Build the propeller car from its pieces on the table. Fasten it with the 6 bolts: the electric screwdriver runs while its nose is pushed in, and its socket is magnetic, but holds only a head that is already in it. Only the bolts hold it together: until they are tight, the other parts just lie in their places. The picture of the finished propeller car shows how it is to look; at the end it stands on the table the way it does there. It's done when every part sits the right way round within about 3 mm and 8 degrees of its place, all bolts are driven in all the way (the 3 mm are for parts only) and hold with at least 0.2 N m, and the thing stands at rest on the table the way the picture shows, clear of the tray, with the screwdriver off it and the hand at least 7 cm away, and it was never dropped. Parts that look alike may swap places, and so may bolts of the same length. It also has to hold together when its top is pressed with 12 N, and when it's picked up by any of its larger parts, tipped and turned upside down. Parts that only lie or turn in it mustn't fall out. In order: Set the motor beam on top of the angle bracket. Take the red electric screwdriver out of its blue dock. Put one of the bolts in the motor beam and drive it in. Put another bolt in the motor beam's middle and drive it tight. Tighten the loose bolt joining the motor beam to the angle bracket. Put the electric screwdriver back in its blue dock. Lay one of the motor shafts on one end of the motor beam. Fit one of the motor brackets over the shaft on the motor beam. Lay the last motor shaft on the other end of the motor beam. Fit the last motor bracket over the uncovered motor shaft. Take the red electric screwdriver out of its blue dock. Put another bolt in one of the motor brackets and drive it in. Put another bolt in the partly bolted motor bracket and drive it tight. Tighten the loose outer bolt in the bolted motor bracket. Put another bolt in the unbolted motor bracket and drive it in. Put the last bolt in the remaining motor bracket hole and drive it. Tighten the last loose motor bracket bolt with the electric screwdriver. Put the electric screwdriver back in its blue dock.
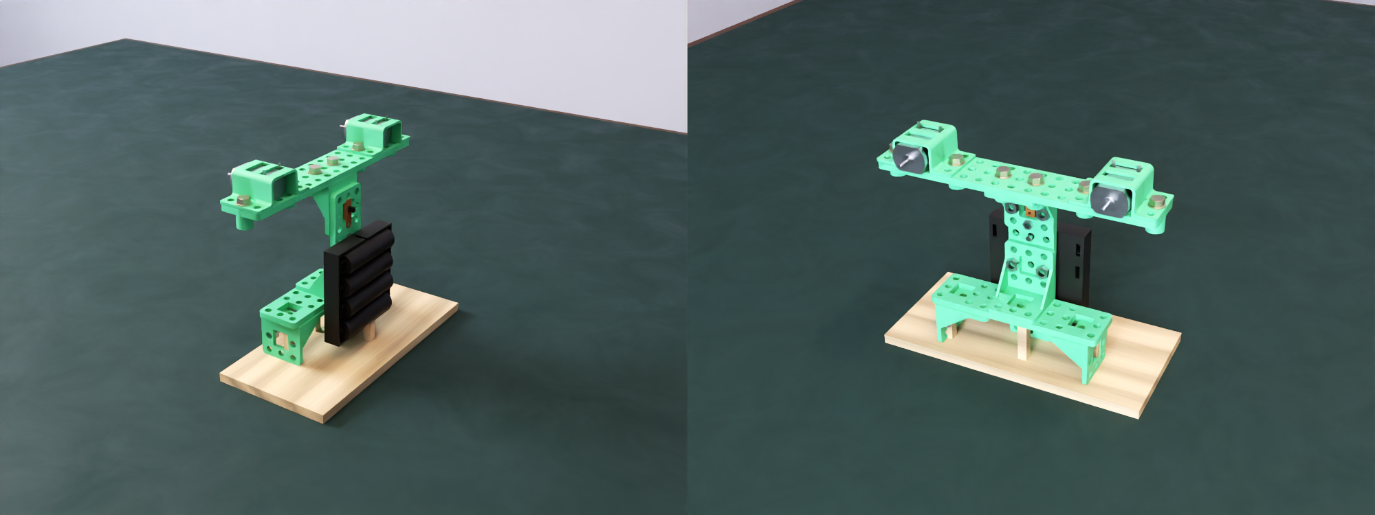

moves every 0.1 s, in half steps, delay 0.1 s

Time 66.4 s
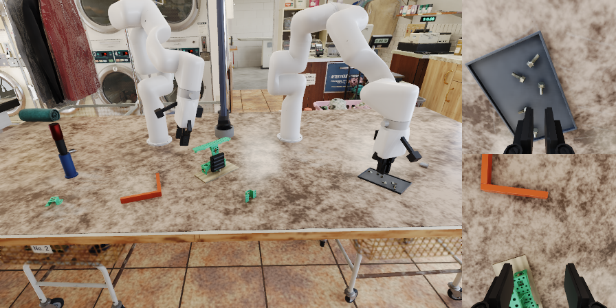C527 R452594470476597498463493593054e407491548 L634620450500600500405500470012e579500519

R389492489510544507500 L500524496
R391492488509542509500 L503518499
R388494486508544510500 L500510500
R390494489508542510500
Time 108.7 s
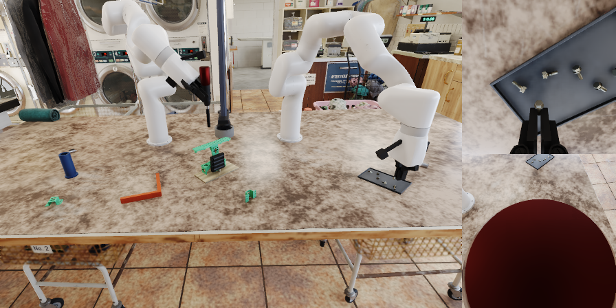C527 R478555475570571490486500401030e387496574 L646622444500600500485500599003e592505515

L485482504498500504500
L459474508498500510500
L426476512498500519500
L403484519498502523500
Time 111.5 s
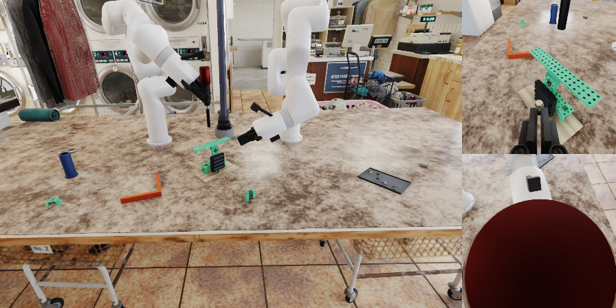C527 R478555475570571490486500401030e387496574 L504596472408537490488499599003e568491545

L402482517495498524500
L415484512497500521500
L433486507498500514500
L458490505498498508500
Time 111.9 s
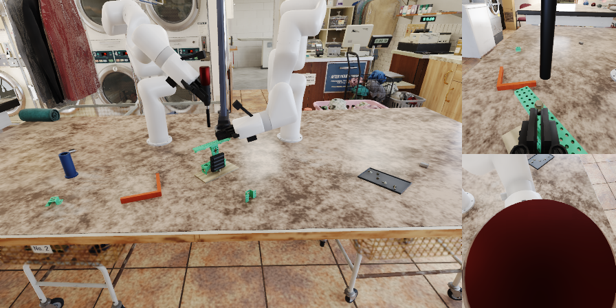C527 R478555475570571490486500401030e387496574 L487593475403523489488499599003e567492539

L474492504
L489498499
L496498498
hold
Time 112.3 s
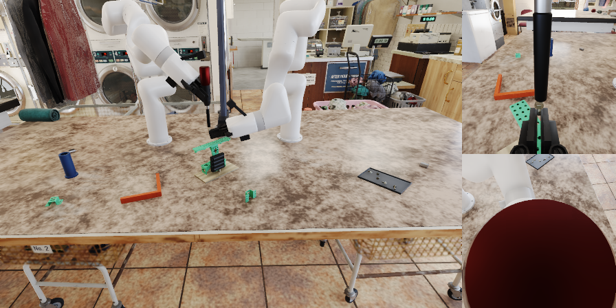C527 R478555475570571490486500401030e387496574 L483592475403521488488499599003e566492539

hold
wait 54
L500498500
L502496501
L501494503
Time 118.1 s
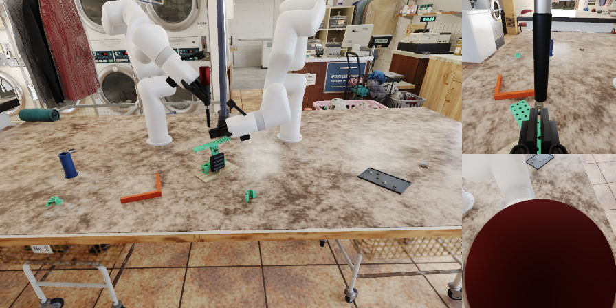C527 R478555475570571490486500401030e387496574 L483591475403521488488499599003e566492539

L501492503
L500492500
L498496499
L498496499
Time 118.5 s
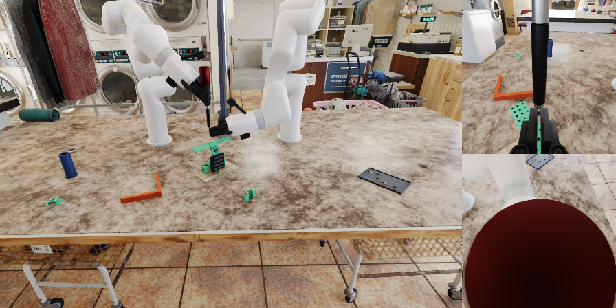C527 R478555475570571490486500401030e387496574 L483590475403521488487499599003e566492541

L496496500
R500500500
L498500499
hold
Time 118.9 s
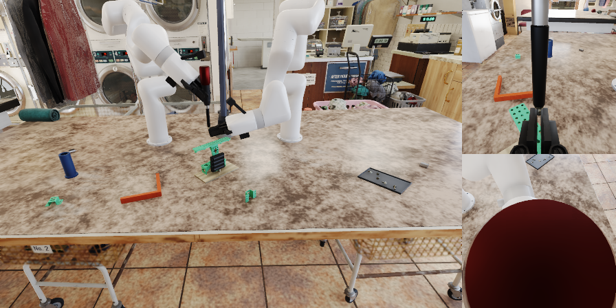C527 R478555475570571490486500401030e387496574 L483590475403521488487499599003e566492541

L502500501
hold
hold
hold
hold
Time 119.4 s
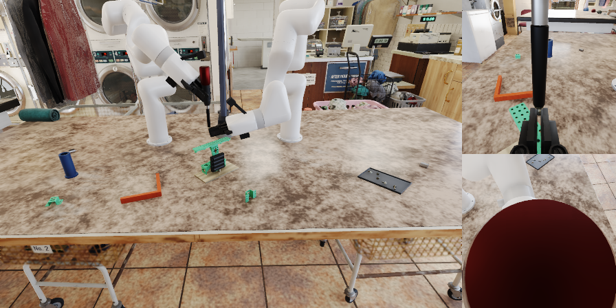C527 R478555475570571490486500401030e387496574 L483590475403521488487499599003e566492541

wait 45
L500498500
hold
L500496500
L500494500
L500492500
L498490499
L498490499
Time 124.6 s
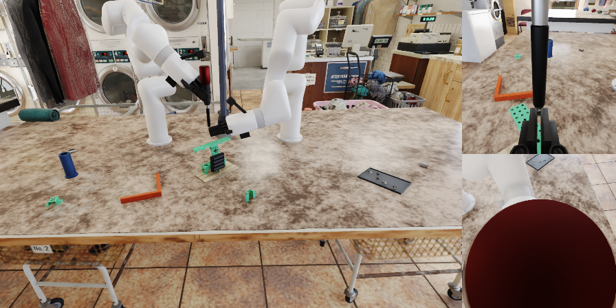C527 R478555475570570490486500401030e387496574 L483589475403522488487499599004e566492543

L498490499
hold
hold
L500496500
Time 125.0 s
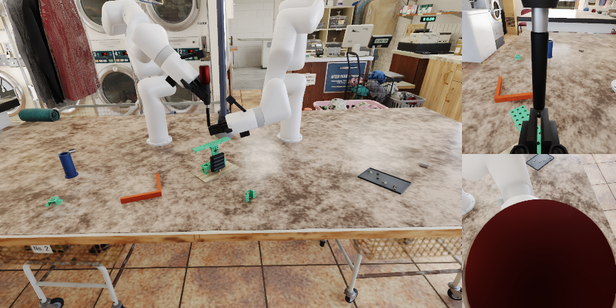C527 R478555475570570490486500401030e387496574 L483588475403522488487499599003e566491543

L500494500
hold
L500494500
hold
hold
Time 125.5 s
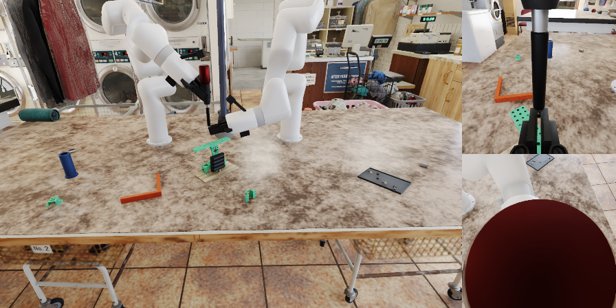C527 R478554475570570490486500401030e387496574 L483588475403522488487499599003e566491544

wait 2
L500496500
hold
L500500500
L500502500
L502504501
